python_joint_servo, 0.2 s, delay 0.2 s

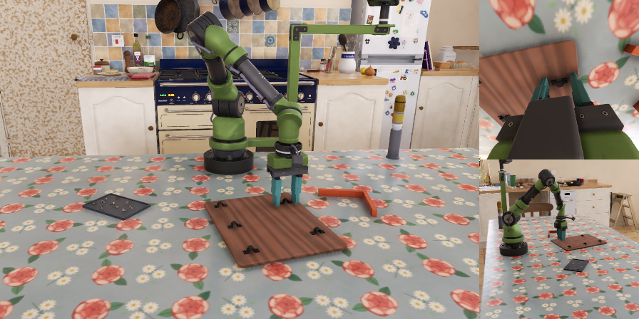R joints 26 41 57 120 145 -54 64, 332 128 22, 0 0 -100, -22 97 0, 44. Camera 1259 -83 433, -95 9 -31, 9 100 1
arm.servo_j([0.453, 0.717, 0.999, 2.100, 2.532, -0.947, 1.111])
arm.gripper.move(0.044)

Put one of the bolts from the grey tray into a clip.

arm.servo_j([0.497, 0.668, 1.057, 2.087, 2.621, -1.004, 1.074])
arm.gripper.move(0.013)
